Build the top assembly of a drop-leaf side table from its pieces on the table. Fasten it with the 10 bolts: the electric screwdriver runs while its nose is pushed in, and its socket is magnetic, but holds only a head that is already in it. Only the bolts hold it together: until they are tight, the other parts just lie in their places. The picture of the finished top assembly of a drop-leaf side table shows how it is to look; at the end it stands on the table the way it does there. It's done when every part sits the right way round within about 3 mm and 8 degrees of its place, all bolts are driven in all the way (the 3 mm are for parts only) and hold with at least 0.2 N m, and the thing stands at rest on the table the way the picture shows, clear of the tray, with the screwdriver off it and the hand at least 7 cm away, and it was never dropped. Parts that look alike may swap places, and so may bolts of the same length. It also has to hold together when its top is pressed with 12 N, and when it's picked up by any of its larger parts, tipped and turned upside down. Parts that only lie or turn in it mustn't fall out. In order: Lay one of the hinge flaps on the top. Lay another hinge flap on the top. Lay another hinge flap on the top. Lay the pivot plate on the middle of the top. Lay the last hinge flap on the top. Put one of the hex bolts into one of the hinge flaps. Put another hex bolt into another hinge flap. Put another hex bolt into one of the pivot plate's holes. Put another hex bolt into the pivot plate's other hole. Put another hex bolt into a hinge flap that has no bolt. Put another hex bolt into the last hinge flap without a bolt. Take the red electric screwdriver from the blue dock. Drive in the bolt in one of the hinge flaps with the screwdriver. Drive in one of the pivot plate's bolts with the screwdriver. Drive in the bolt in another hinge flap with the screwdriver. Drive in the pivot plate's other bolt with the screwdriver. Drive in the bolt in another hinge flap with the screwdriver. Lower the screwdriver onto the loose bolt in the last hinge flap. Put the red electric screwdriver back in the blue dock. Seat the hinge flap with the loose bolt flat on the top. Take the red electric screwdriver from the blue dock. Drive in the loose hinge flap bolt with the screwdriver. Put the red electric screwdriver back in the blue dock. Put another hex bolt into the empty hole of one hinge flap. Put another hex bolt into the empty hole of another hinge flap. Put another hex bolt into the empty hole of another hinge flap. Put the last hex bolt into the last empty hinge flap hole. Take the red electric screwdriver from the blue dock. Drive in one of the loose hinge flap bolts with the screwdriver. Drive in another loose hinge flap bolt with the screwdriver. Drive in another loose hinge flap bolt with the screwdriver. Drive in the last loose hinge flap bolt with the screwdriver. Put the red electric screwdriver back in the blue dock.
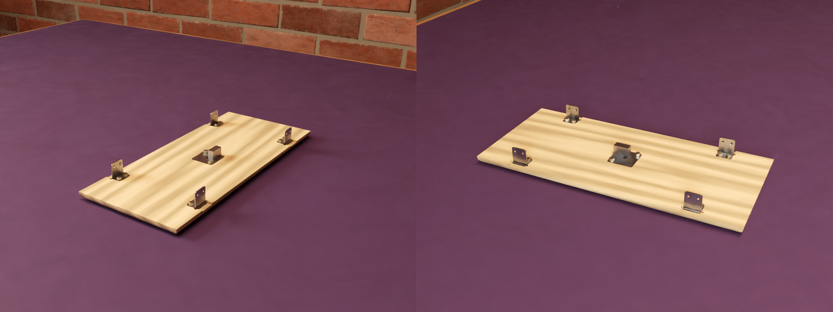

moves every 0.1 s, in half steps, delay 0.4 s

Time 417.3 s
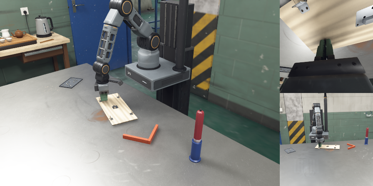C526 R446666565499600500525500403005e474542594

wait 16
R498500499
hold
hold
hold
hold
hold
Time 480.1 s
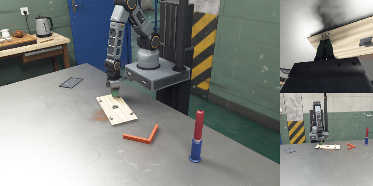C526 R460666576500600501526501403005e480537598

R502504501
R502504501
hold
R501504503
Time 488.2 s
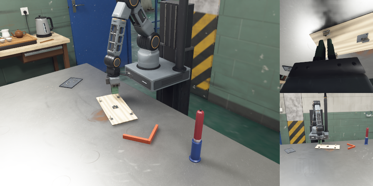C526 R460661576500600501526500403010e483533601

R446482529499524497500
R427498541500532496500
R417508551500536496500
R418510556500536496500
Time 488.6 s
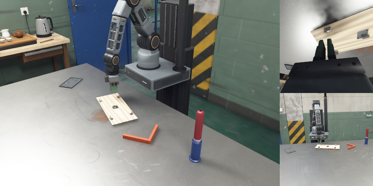C526 R457657577501600501521501402010e484531605

R419508555500536496500
R419510547500538496500
R418508545500538496500
R416504548500536496500
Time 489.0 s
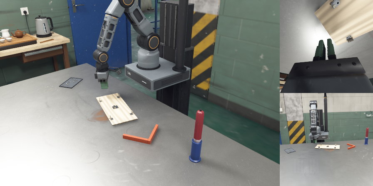C526 R441657587504600500495500400010e474534610

R417504551499536497500
R418508549499536497500
R418510549499536497500
R418510549498536496500
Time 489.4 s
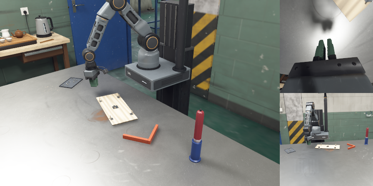C526 R423658598508600498468500405010e464539616

R420508550498538496500
R421506551498538496500
R420506550497536498500
R416506548497536498500
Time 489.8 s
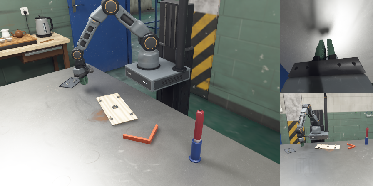C526 R408660607510599495447501416010e457544620

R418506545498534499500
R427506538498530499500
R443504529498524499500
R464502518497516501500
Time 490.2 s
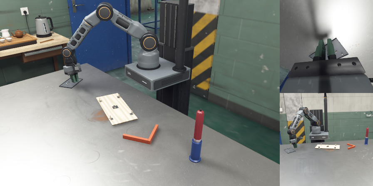C526 R388662619510599488423501437010e446556629

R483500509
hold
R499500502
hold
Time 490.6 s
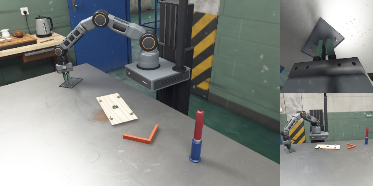C526 R376663625509599486413501451010e441564633

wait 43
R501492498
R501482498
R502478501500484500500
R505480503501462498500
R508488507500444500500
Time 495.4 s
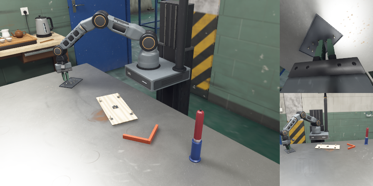C526 R375663626508599485412500452010e440566634

R509496508500436500500
R510500511500432500500
R510502511500432500500
R510504511500432500500
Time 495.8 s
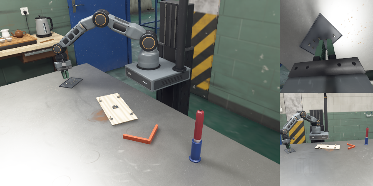C526 R375659626511598486419500441010e441564633

R511504509500432500500
R509504508500432500500
R507502509502432501500
R508504510502432501500
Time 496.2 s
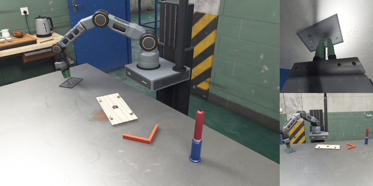C526 R377658629516598492457500410010e441564633

R510504511501432498500
R510502511501432498500
R508502510500432500500
R508502510500432500500
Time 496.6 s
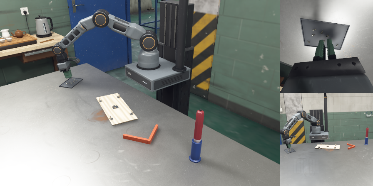C526 R379659631517599502513500401010e441563631

R508502510500434500500
R507504509500432500500
R507504509500432500500
R507504509500432500500
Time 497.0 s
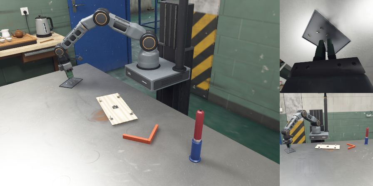C526 R381660633514598510560500420010e443561630

R506502510500432500500
R506504510500436500500
R503504506500444500500
R502504504500458500500
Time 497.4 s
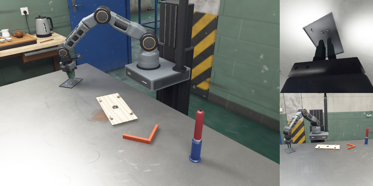C526 R382661635509598515589499454010e444558630

R502504504500472500500
R502502504500486500500
hold
R500500500
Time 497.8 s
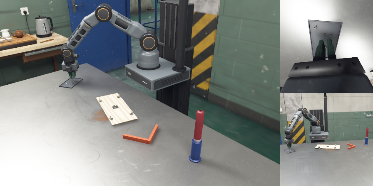C526 R383661637500598517600499504010e446555630

hold
hold
hold
hold
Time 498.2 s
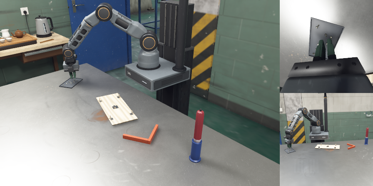C526 R383662637499599517599499513010e447555631

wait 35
R501502503
R500504512
R497510524500498500500
R496520535
R494528538500498500500
R495526525
R498520511
